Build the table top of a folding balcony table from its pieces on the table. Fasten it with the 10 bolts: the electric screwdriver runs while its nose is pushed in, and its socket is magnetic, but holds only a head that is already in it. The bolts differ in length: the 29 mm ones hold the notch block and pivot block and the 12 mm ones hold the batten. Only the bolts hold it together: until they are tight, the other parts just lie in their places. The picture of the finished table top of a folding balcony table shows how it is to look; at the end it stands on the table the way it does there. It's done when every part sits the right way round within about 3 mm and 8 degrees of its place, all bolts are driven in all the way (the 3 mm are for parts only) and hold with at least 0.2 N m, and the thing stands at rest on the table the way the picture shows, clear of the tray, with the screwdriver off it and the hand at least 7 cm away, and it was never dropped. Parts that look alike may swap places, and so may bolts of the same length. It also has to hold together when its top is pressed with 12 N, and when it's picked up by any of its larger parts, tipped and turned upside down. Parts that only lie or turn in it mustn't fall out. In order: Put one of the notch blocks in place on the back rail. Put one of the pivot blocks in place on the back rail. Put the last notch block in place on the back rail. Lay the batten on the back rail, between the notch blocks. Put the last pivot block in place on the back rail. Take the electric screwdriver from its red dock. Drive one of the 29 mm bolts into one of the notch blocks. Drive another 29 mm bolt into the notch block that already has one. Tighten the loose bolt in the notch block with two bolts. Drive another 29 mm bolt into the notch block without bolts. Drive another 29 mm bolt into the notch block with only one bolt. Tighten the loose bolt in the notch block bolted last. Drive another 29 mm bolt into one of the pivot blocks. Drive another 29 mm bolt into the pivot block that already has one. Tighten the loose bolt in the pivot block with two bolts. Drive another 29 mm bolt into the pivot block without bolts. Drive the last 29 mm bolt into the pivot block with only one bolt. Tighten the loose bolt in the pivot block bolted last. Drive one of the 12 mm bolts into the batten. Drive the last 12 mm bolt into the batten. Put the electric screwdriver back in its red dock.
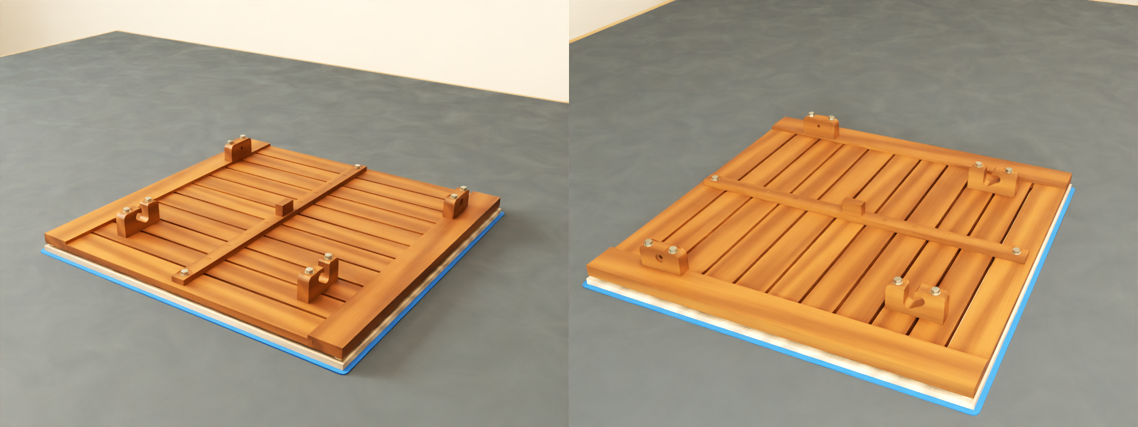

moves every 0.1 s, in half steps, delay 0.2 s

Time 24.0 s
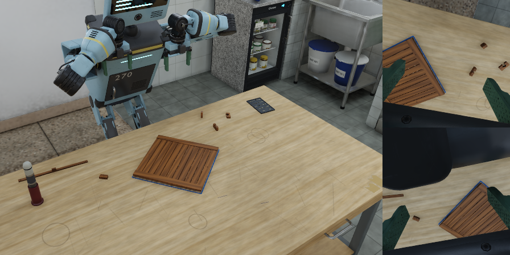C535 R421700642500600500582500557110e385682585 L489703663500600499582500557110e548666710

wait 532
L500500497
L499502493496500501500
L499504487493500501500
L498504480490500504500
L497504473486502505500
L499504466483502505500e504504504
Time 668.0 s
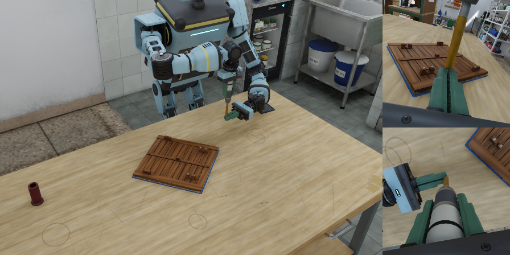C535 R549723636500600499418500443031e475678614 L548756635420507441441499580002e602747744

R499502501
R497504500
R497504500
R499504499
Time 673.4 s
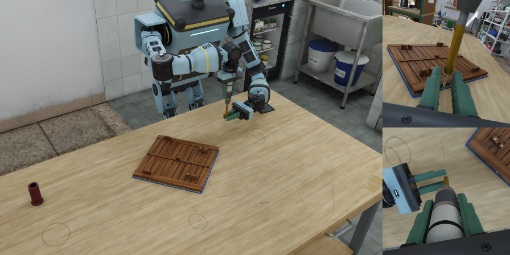C535 R549725636501600499418500443031e475679614 L548755635420506441441500580012e602747744

L508500506
L518500514
L534500526
L549500537503500500500
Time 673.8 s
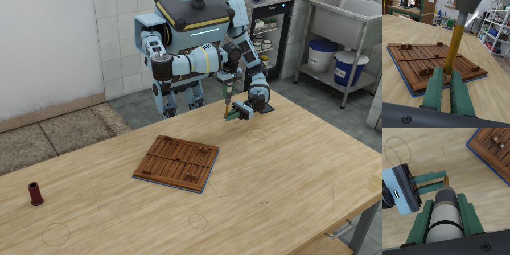C535 R549725636501600499418500443031e475679614 L549755636420507441441500580012e603747746

R496496498 L554500548513498502500
R491492492 L554502557527496506500
R473490479 L546508561545494508500
R455494462 L539512562562490509500
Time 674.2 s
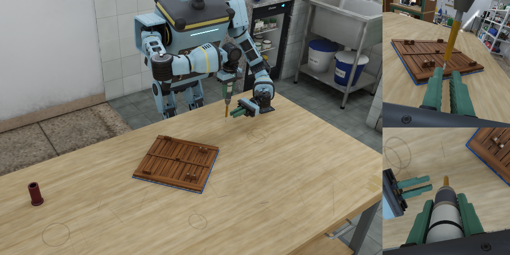C535 R548724635501600499418500443031e474679614 L561756647421511440439490579012e611743756

R438500448e428496489 L532516563572484511500
R424506436 L530520564576478513500
R419506430 L532522563579474513500
R416506430 L532518560576470513500
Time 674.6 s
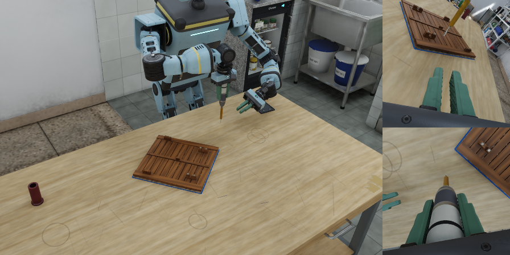C535 R538724627501600499418500443031e459678612 L568758659425532442435455561012e626730767

R417510435 L529518560570466510500e540430523
R420512437 L525518561568464507500
R423508440 L525516558565460506500
R423506440 L526516560563456505500
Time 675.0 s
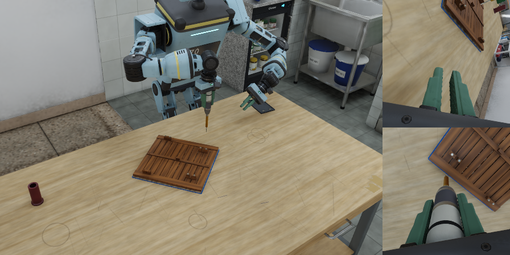C535 R518727610502600499418501443031e440680613 L575763673436558451431428505012e635715772

R421506439 L529514560564450502500
R417504437e436494522 L531514561562446501500
R412504434 L529516563558442499500
R410504433 L528516564555440496500
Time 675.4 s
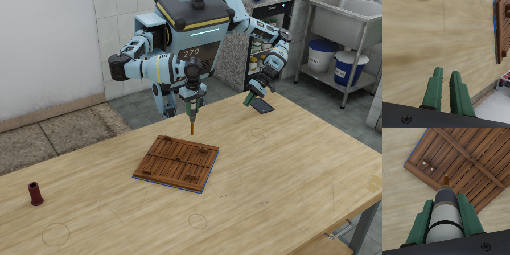C535 R503729598501600499418501443031e425680618 L580766685448576460439435455012e637707777

R412508434 L529516565553436493500
R416504433 L533514564550434490500
R419506433 L535514566545432487500
R417508432 L535514566539430484500
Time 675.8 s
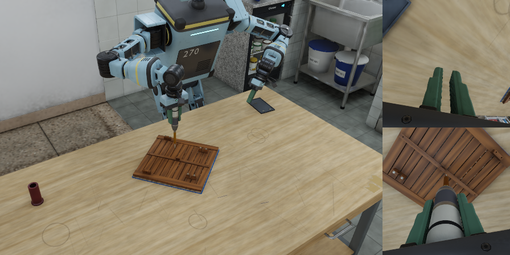C535 R484730584502600499418501443031e414680623 L587769699467591474469464412012e638704782

R420510437 L530516564535430482500
R428514444 L531516561531430480500e500498506
R449526457e494500503 L525522555527440482500
R468534473 L522528545519454485500
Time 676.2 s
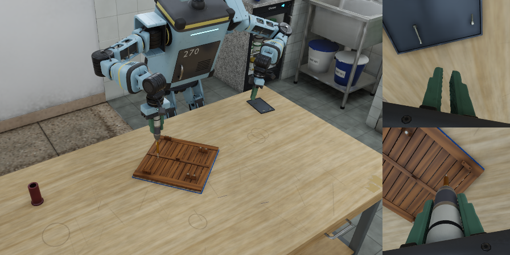C535 R466732570502600499418501443031e410681625 L594772713488599489517491402012e637703785

R487528485 L511536530510472491500
R499520493 L505540514506488495500
R504510499 L500536503501496499500
L499524499
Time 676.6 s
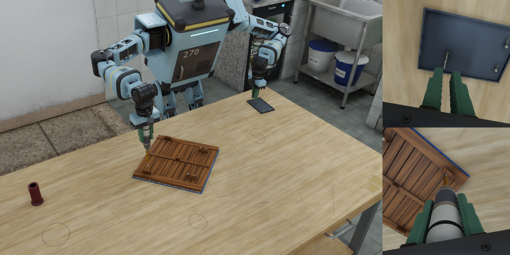C535 R460739564502600499418501443031e411682625 L598780722500600500545500411012e636706786

L499512501
hold
hold
hold
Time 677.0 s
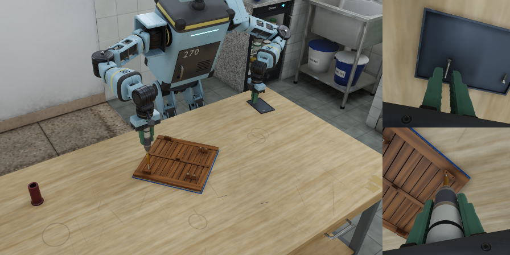C535 R461740564502600499418500443031e411682625 L598783722500600499545500411012e636707785

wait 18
R499500499
R500502497
R502502496
R500502494
R500502494
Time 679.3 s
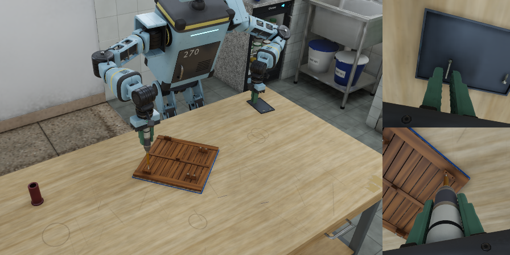C535 R461740563502600499418501443031e411682624 L598783722500600499545500411012e636707785

R500504497
hold
R499502501
R500502500
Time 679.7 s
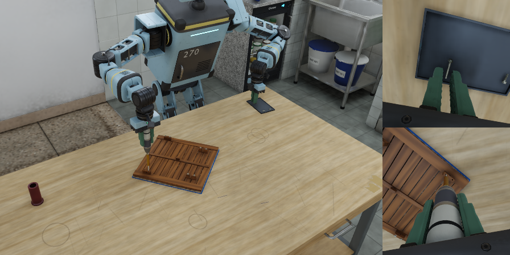C535 R461741562502600499418501443031e412682624 L598783722500600499545500411012e636707785

R500504500
R501504499
R500498500
hold
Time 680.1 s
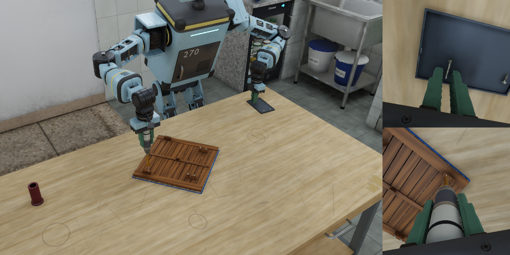C535 R461742562502600499418500443031e412683624 L598783722500600499545500411012e636707785

hold
hold
hold
hold
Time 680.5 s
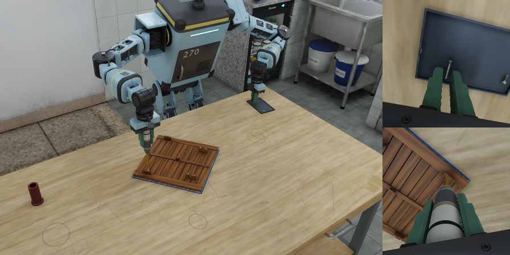C535 R461742562502600499418500443031e412683624 L598783722500600499545500411012e636707785

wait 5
R500496500
R501494499
R503494500
hold
R501500501
R500502500
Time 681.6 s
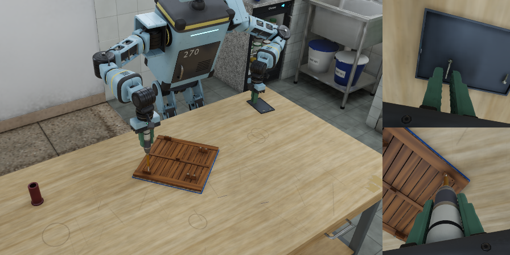C535 R461741562502600499418501443031e412683624 L598783722500600499545500411012e636707785

R500504500
R499506501
R500508503
R500510500
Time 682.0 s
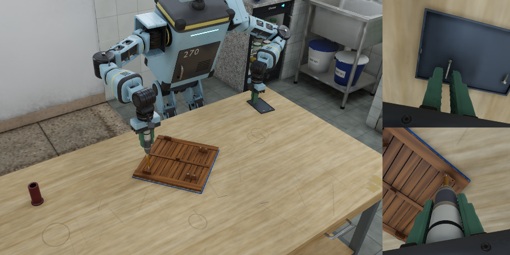C535 R461742562502600499418501443031e412683624 L598783722500600499545500411012e636707785

R501510499
R501510499
R503508500
R501506501
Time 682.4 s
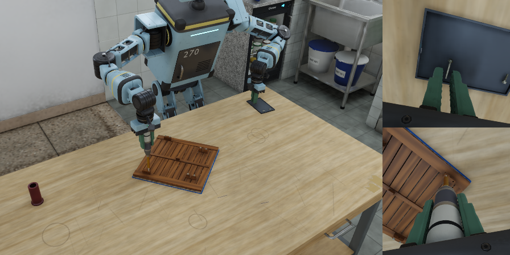C535 R461745562502600499418501443031e412684624 L598783722500600499545500411012e636707785

R500504500
R499504501
R500504500
R500504500
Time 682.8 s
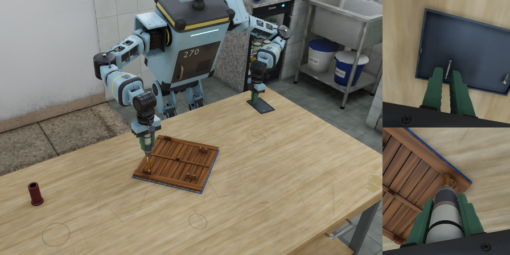C535 R461747562502600499418500443031e412684624 L598783722500600499545500411012e636707785

R501502501
R500504503
R500498500
hold
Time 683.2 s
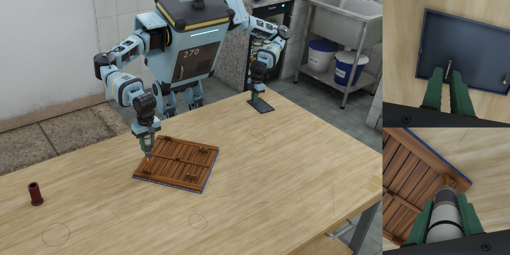C535 R461747563502600499418500443031e412684624 L598783722500600499545500411012e636707785

hold
hold
hold
hold
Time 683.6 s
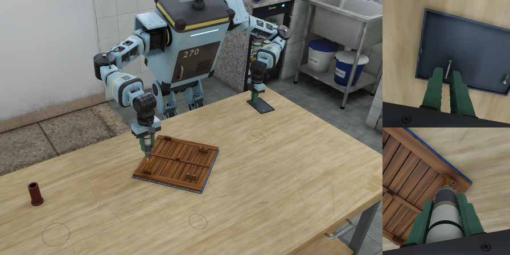C535 R461747562502600499418501443031e413684624 L598783722500600499545500411012e636707785

hold
hold
hold
hold
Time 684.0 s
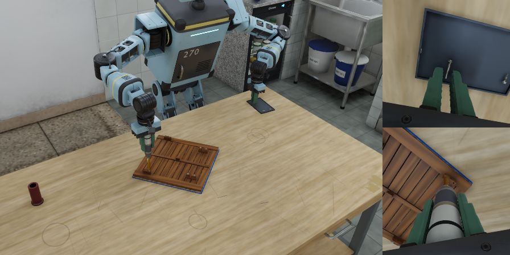C535 R461747562502600499418501443031e412684624 L598783722500600499545500411012e636707785

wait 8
R500500500
hold
R501502501
hold
